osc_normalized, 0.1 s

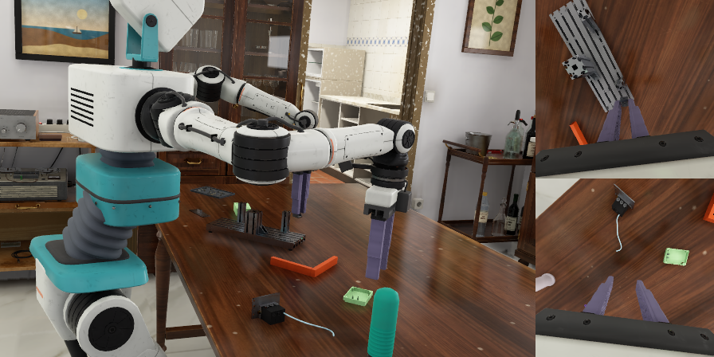R 342 -538 908, 0 1 -100, 87 50 0, 50. L 557 -17 865, -1 -1 -100, 98 21 -1, 17. Base. Camera -438 -1248 1292, 57 80 -21, 82 -57 7

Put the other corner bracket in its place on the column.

[0.002, -0.001, -0.001, -0.009, -0.007, 0.000, 0.22, 0.018, 0.008, -0.051, 0.004, 0.007, 0.150, 1.00, 0.000, 0.000, 0.000]
